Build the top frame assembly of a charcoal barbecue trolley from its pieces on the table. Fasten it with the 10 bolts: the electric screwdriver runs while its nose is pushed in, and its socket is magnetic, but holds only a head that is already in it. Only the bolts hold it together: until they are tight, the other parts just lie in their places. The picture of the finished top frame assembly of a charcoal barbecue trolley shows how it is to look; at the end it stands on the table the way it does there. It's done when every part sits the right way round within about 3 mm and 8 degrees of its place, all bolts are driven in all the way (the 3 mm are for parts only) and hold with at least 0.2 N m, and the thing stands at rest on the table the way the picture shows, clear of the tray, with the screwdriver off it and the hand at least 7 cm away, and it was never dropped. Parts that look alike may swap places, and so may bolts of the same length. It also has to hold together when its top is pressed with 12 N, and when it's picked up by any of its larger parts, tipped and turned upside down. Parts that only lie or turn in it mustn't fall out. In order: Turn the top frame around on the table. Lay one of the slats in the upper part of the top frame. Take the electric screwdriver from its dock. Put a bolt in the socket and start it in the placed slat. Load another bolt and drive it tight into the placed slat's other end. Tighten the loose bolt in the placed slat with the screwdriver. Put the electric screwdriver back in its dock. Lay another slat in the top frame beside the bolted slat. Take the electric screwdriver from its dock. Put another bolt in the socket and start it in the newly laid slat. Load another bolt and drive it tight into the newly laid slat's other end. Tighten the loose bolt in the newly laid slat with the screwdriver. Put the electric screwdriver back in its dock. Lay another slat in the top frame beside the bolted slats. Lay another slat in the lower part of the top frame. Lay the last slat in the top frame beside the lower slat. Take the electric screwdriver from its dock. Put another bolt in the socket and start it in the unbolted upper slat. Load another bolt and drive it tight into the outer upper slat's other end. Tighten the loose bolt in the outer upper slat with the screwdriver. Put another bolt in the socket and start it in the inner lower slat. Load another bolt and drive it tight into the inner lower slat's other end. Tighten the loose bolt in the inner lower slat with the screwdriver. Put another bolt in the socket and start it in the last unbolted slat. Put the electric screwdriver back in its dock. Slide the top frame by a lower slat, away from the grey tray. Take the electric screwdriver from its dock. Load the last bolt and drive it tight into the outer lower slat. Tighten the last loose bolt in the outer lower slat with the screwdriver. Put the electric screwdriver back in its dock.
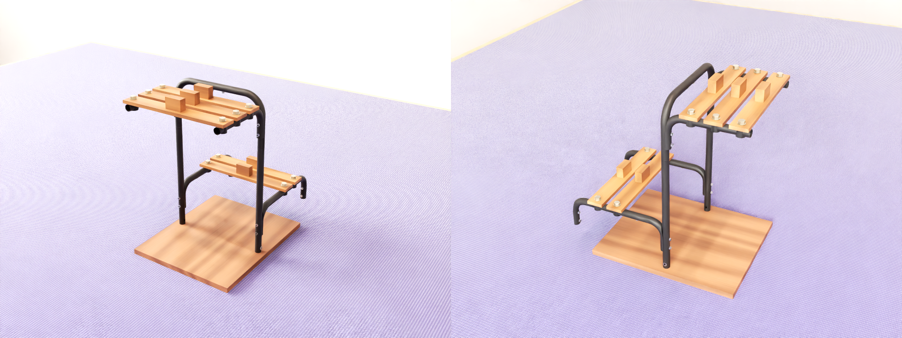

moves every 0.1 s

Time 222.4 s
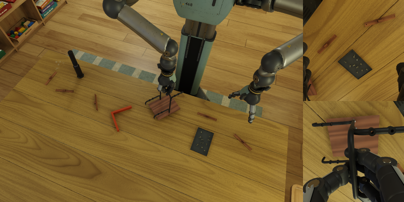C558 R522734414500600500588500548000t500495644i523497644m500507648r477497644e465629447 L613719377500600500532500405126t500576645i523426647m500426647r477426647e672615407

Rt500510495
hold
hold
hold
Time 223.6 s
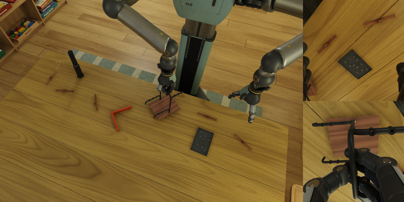C558 R522734414500600501588500548000t500495644i523497644m500507648r477497644e465629447 L612719377500600500532500405126t500576645i523426647m500426647r477426647e672615407

hold
hold
hold
hold
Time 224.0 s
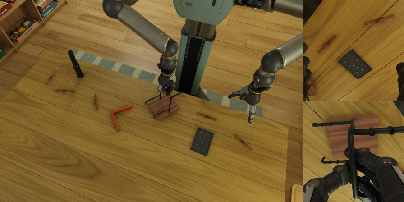C558 R522734414500600501588500548000t500495644i523497644m500507648r477497644e465629447 L612719377500600500532500405126t500576645i523426647m500426647r477426647e672615407

hold
hold
hold
hold
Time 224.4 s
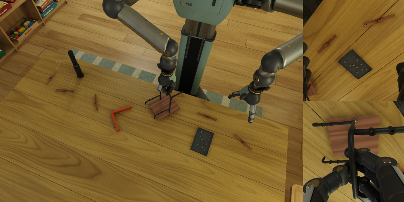C558 R522734414500600501588500548000t500495644i523497644m500507648r477497644e465629447 L612719377500600500532500405126t500576645i523426647m500426647r477426647e672615407

hold
hold
hold
hold
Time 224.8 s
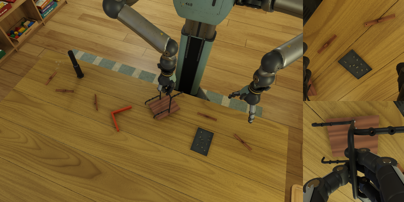C558 R522734414500600501588500548000t500495644i523497644m500507648r477497644e465629447 L612719377500600500532500405126t500576645i523426647m500426647r477426647e672615407

hold
hold
hold
hold
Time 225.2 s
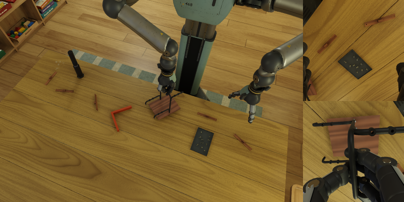C558 R522734414500600501588500548000t500495644i523497644m500507648r477497644e465629447 L612719377500600500532500405126t500576645i523426647m500426647r477426647e672615407

hold
hold
hold
hold
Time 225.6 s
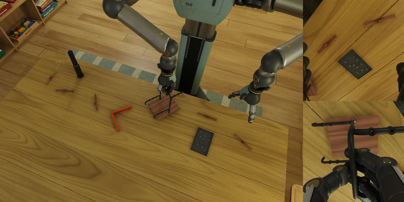C558 R522734414500600501588500548000t500495644i523497644m500507648r477497644e465629447 L612719377500600500532500405126t500576645i523426647m500426647r477426647e672615407

hold
hold
hold
hold
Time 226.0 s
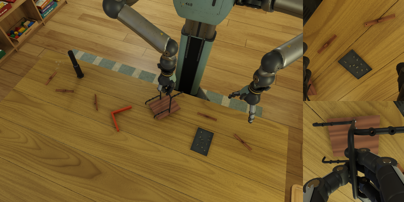C558 R522734414500600501588500548000t500495644i523497644m500507648r477497644e465629447 L612719377500600500532500405126t500576645i523426647m500426647r477426647e672615407

hold
hold
hold
hold
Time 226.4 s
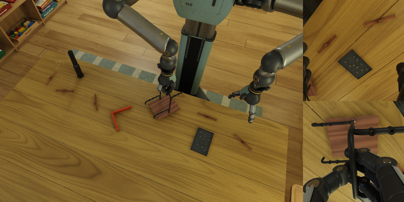C558 R522734414500600501588500548000t500495644i523497644m500507648r477497644e465629447 L612719377500600500532500405126t500576645i523426647m500426647r477426647e672615407

hold
hold
hold
hold
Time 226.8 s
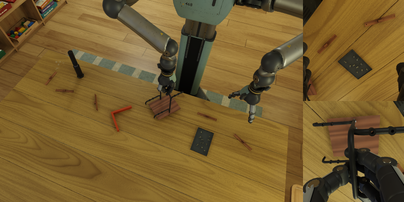C558 R522734414500600501588500548000t500495644i523497644m500507648r477497644e465629447 L612719377500600500532500405126t500576645i523426647m500426647r477426647e672615407

hold
hold
hold
hold
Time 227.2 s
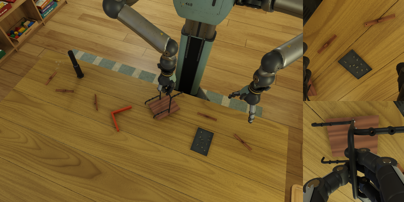C558 R522734414500600501588500548000t500495644i523497644m500507648r477497644e465629447 L612719377500600500532500405126t500576645i523426647m500426647r477426647e672615407

hold
hold
hold
hold
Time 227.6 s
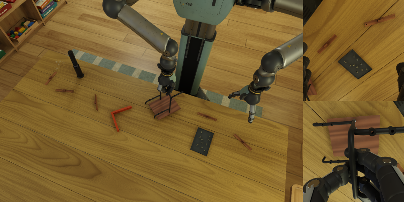C558 R522734414500600501588500548000t500495644i523497644m500507648r477497644e465629447 L612719377500600500532500405126t500576645i523426647m500426647r477426647e672615407

hold
hold
hold
hold
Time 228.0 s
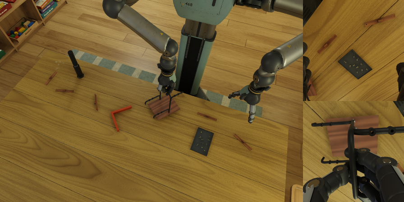C558 R522734414500600501588500548000t500495644i523497644m500507648r477497644e465629447 L612719377500600500532500405126t500576645i523426647m500426647r477426647e672615407

hold
hold
hold
hold
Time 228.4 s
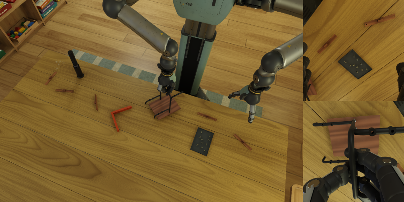C558 R522734414500600501588500548000t500495644i523497644m500507648r477497644e465629447 L612719377500600500532500405126t500576645i523426647m500426647r477426647e672615407

hold
hold
hold
hold
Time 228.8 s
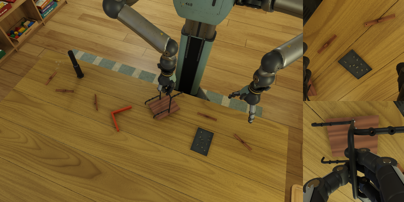C558 R522734414500600501588500548000t500495644i523497644m500507648r477497644e465629447 L612719377500600500532500405126t500576645i523426647m500426647r477426647e672615407

R499499501500498500500
R499499501500495500500
R498498502500491500500
R497498503500488500500
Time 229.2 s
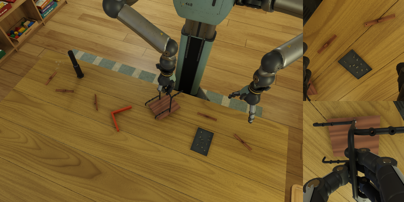C558 R521734414500600501583500556000t500495644i523497644m500507648r477497644e465628447 L613719377500600500532500405126t500576645i523426647m500426647r477426647e672615407

R497499502500485500500i500498499
R497500502500483500500
R496499502499481500500
R495499503499481500500
